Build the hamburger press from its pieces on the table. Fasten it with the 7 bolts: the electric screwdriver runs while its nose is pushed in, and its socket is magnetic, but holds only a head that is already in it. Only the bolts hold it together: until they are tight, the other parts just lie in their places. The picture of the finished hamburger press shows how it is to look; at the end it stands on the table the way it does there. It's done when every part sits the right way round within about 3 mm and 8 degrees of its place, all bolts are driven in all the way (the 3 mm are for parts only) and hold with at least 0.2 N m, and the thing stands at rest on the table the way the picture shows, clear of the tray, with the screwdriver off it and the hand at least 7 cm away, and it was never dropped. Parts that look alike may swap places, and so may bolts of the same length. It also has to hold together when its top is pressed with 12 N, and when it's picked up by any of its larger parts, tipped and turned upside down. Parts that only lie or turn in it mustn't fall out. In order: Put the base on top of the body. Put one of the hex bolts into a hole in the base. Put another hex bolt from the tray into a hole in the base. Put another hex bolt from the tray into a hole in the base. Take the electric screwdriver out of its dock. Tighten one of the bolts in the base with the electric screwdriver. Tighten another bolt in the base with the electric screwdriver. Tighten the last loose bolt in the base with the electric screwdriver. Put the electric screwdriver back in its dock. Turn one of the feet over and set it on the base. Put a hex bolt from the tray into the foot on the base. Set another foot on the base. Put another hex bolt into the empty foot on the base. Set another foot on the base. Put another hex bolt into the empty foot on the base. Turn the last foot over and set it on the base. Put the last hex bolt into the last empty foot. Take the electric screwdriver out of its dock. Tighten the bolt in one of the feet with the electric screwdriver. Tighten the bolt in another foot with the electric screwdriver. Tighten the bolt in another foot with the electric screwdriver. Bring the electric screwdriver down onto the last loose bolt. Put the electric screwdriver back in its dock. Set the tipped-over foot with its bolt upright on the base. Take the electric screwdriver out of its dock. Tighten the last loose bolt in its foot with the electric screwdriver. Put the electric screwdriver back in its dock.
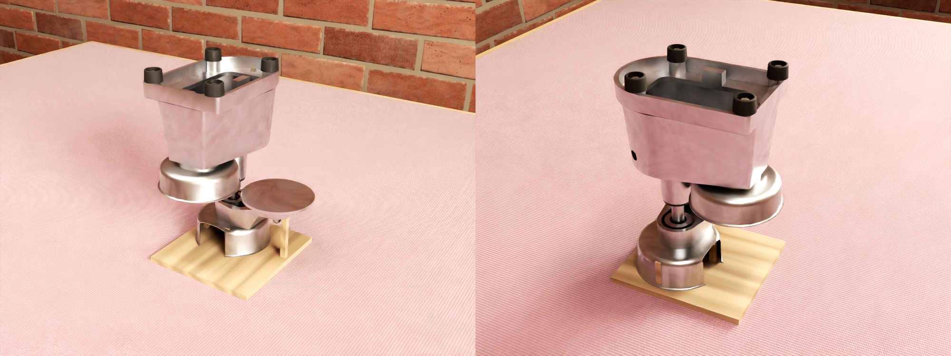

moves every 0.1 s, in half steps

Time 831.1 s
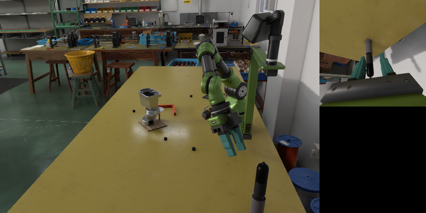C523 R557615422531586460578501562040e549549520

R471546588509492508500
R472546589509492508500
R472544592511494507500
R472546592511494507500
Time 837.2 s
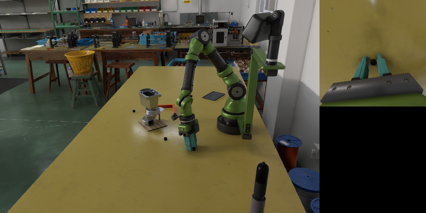C523 R532660500514598489564500577028e547544551

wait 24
R500502500500500500472
hold
hold
hold
hold
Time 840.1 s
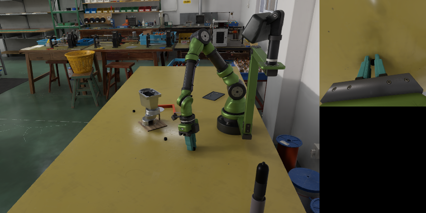C523 R532660500513598488564501577016e547544551

hold
hold
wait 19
R501498502
R501496502
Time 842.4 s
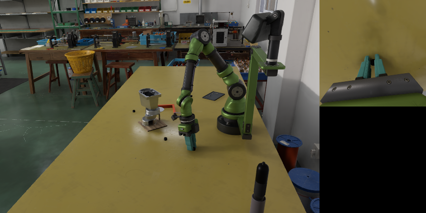C523 R532660500514598489564500577016e547544551

R500490500
R500486500503500503500
R499486498507500505500
R500488500509502508500
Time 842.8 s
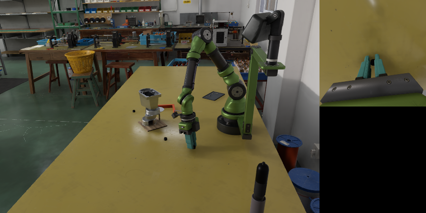C523 R532658500512599491564499577016e550542550

R500490500513502513500
R500492500515502516500
R500496500521504519500
R500498500524504524500
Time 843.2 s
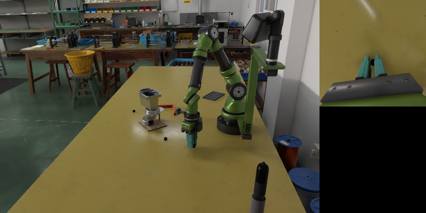C523 R532656500502600501565498576016e555539542

R498500501526504525500
R498500501524504527500
R500500500524504527500
R500498500526504525500
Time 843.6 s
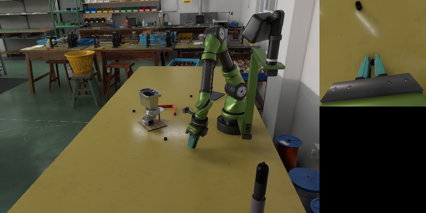C523 R532656500480595522569497573016e560539531

R500498500526504525500
R500498500526504525500
R502498499526504525500
R502496499526504525500
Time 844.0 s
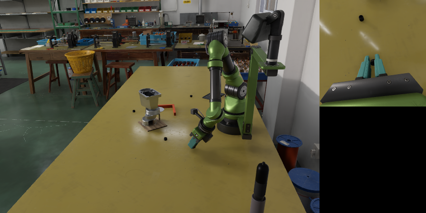C523 R532656500464584541571497570016e560543519

R501496502526504525500
R502496499526504525500
R502496499526504525500
R502496499526504525500
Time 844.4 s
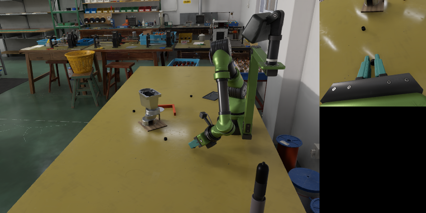C523 R532655500450565558574497567016e562550506

R502494499522502524500
R503494497519502521500
R503496497517502517500
R503498500513502513500
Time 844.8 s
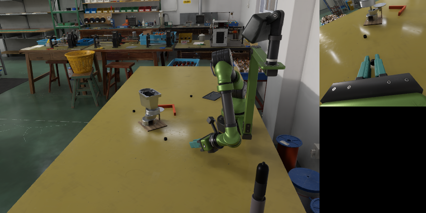C523 R533653499442546567576499565016e560558497

R503500500509502508500
R500500500507502505500
hold
hold
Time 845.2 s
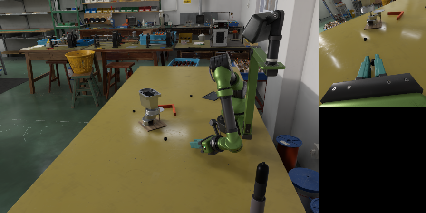C523 R533653499441541570577499564016e559562495

hold
hold
Re493502503
hold
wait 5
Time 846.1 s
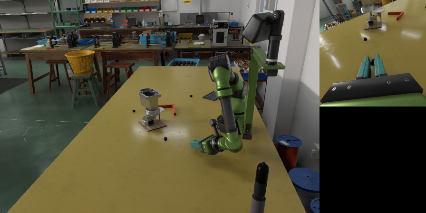C523 R533653499441541570577499564016e558562496

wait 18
R500502500
R500504500
R500508500
R500510500
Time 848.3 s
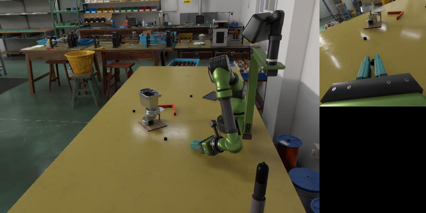C523 R533654499441541570577499564016e558563495

R502512499498498501500
R502510499
R500508500500500500500
hold
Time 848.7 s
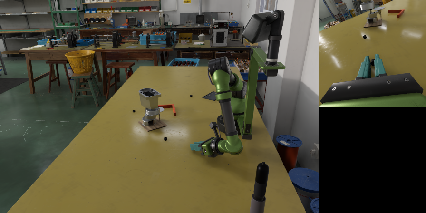C523 R533656499441541570576500565016e557564494

hold
R500500500500500500515
R500500500500500500512
hold
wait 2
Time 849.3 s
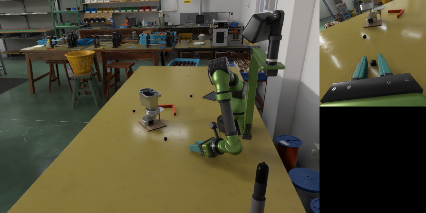C523 R533657499441541570576500565028e557564494

hold
R500500500499500498500
R500500500495500497500
R500500500492500493500
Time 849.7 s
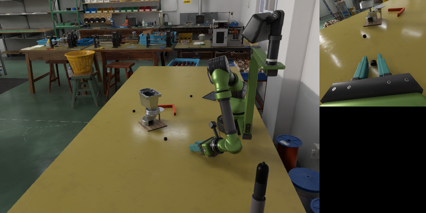C523 R533657499442543569576500565028e557564495

R500500500487500487500
R500500500481500482500
R500500500475500479500
R500500500472500479500
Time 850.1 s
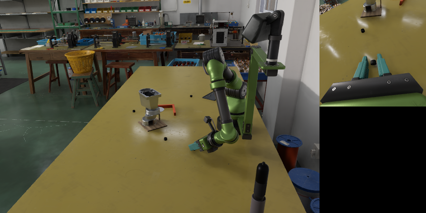C523 R533657499449562560576500565028e553557504

R498502501474500477500
R498502501473500476500
R500502503473500476500
R500502503474500477500
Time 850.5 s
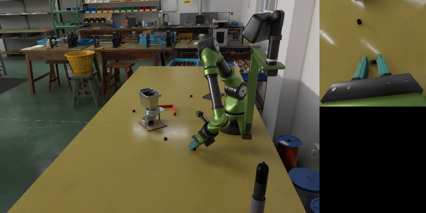C523 R533657500462581545576500565028e551549518

R498502501474500477500
R498502501473500476500
R498504501473500476500
R498504501471500477500
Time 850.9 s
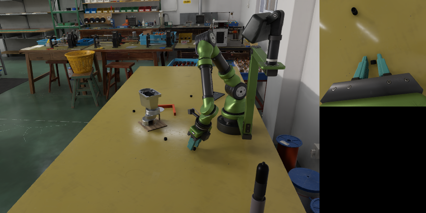C523 R533658500478594527576500565028e550544532

R500504503471500477500
R500504500473500476500
R500504500473500476500
R500504500474500477500
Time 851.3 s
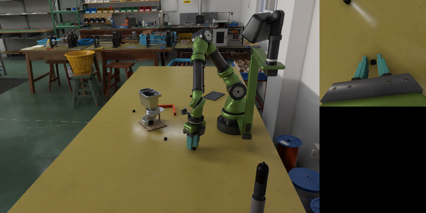C523 R533659500495600506576500565028e548543546

R500502500476500480500
R497502500481500482500
R498502501486500489500
R500500500492500493500
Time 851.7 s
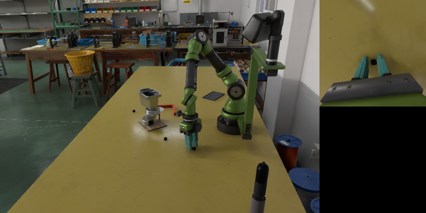C523 R532659500506600492576500565028e545547557

hold
hold
hold
hold
Re536468453
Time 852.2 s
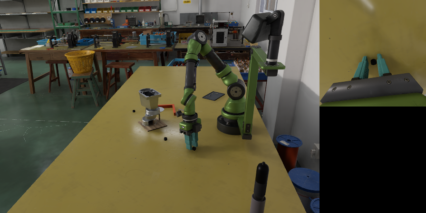C523 R533659500508599492576499565028e544547558

hold
hold
hold
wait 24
R500502500
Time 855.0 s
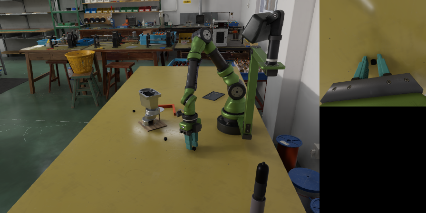C523 R532659500507599492576500565028e549543552

R500504500500502500500
R500504500
R501506502500502500500
R501508502
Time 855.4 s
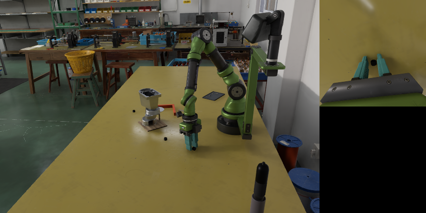C523 R532660500507599492577500564028e548543551

R500506500500502500500
R500504500
R500504500
hold
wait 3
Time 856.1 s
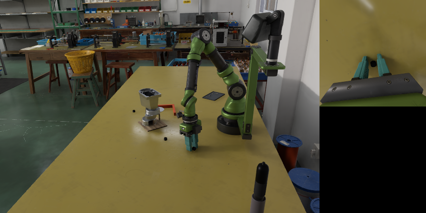C523 R532661500507599492578500563028e548544551

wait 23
R500502500499500498472
hold
hold
hold
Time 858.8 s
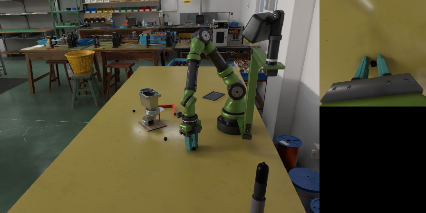C523 R532661500507599491578500563028e548544551

hold
hold
hold
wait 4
Re504496489
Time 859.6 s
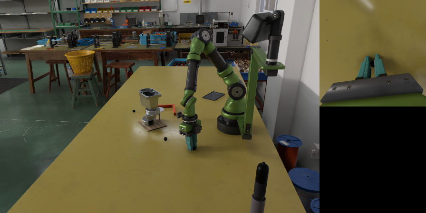C523 R532661500507599491578500563016e548544551

hold
hold
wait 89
R500500500
R500494500
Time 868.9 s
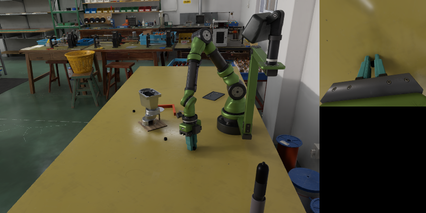C523 R532660500507599491578500563016e548543550

R498488501
R494480505504502505500
R486472511509500508500
R475464520516500513500
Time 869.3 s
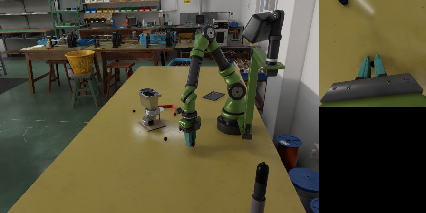C523 R530655502503600496578500563016e553541550

R464458529522500518500
R455452539530500525500
R447446546537500529500
R438444550542500533500
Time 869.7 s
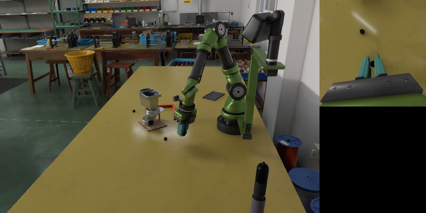C523 R519644511483597520578500563016e562536545

R430442554546498538500
R430440557547498539500
R430436557546500538500
R428436558546500538500
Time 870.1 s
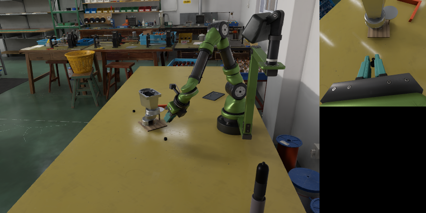C523 R504630524458576550577500564016e565535540

R429436555547498539500
R430436554547498539500
R432434553546500538500
R439438549543500537500
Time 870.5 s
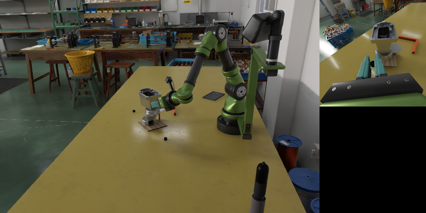C523 R489616535441540571577500564016e561537535

R447444543539498533500
R455454534534498526500
R466460525528500521500
R477472519518500516500
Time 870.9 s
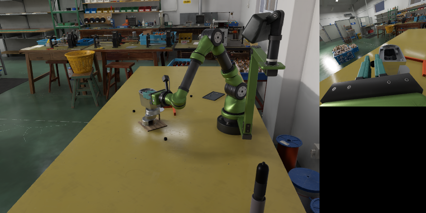C523 R480606542436510576577500564016e556541531

R484484513513500510500
R492492506
hold
hold
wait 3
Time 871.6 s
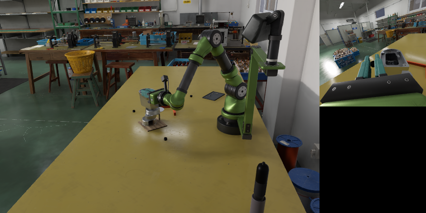C523 R479604544436505577577500564016e555542530

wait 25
R504500505
R512500511
R524500520
R535500528
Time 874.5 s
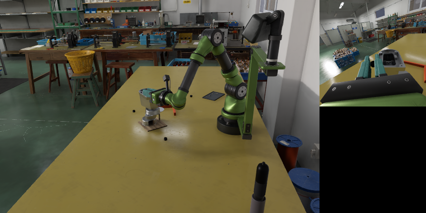C523 R481604546436505576577500564016e557540531

R543500534
R549500538500500503500
R546504538
R539506533500500500500
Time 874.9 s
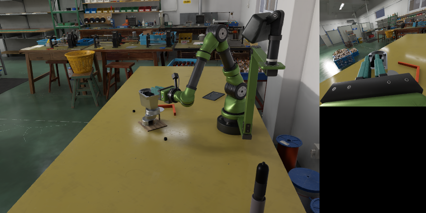C523 R490605553435505576576500565016e563537535

R529510523
R517512515
R508512507
R503512503
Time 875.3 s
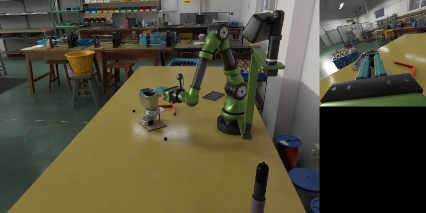C523 R496607557435505576576500565016e564536536

R500508500
R500504500
hold
hold
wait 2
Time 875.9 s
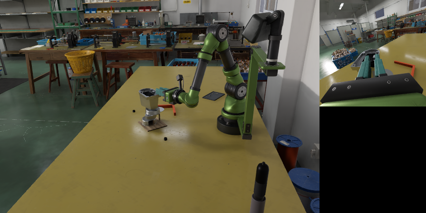C523 R496608558435505576576500565016e563537535

Re507500484
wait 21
R500502500500500500514
R500502500500500500510
hold
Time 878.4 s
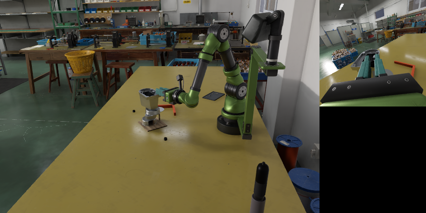C523 R496608558435504576576500565016e564537533

hold
hold
hold
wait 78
R500498500
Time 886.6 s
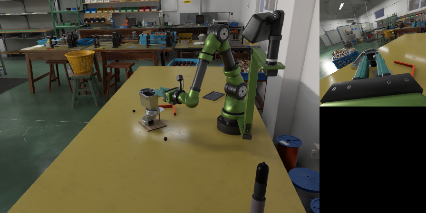C523 R496608558435505576576500565026e563537533

R500496500
R500492500
R500486500
R501482502
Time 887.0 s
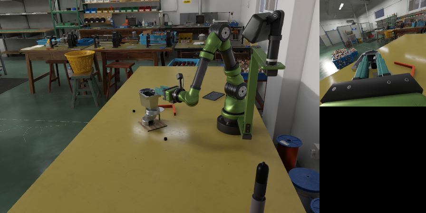C523 R496606558435505576576500565026e565536534

R504480502497502500500
R509478508494508502500
R513478516491516505510
R520480525485524507500
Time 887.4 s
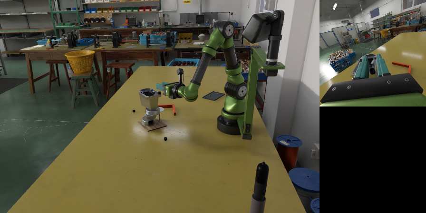C523 R498601560442508581582506558028e570534536

R528484534479530512500
R534490542474538516500
R538494547473544517500
R542498549472548520500
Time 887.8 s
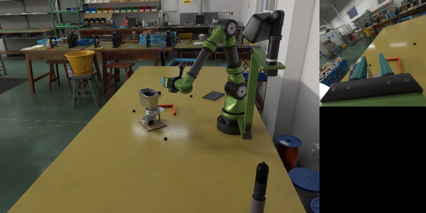C523 R506599570467520592593525528036e574532540

R543500547472550523500
R544502544475550523500
R542502543477552526500
R541502541479552528500
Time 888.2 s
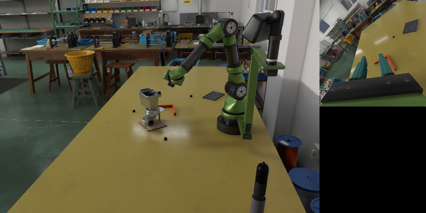C523 R516600579499535594588544485036e575532543

R541506541481552528500
R541508541484552528500
R538508541487552528500
R537508539490552529500
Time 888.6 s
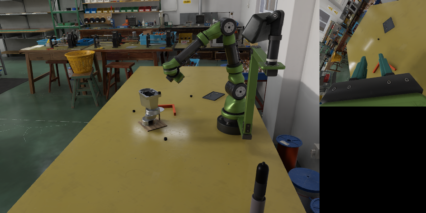C523 R524601589526548584563558447036e575531545

R537510537491554528500
R538510534491554528500
R538510534494554528500
R535510534497554528500
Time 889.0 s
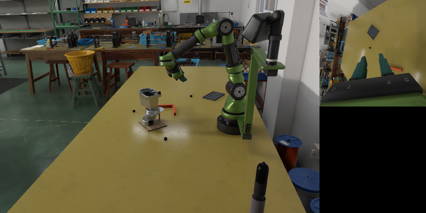C523 R532603595544559568527563427036e574532548

R532510533500554528500
R532512533501554527500
R532514533501554527500
R529514533503554526500
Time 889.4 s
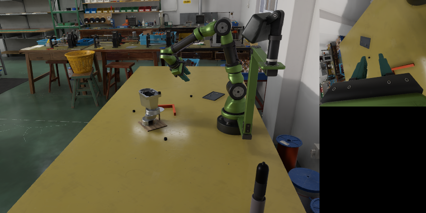C523 R540606604555571544476564427036e573532552

R529516533505556525500
R528516531505556525500
R528516531506556523500
R528516534508556522500
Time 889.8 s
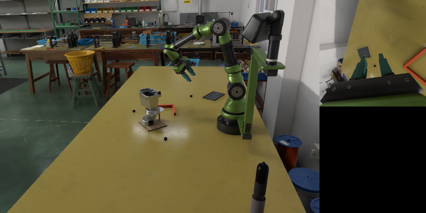C523 R545609610557579525441560446036e571533556

R528518534508556522500
R526518535509556521500
R525518534508556519500
R524520532509558518500
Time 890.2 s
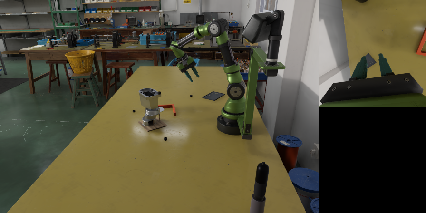C523 R552614619549587504414549487036e570534560

R526522533511558520500
R526524533512556518500
R525524534511558517500
R522524534510558515500
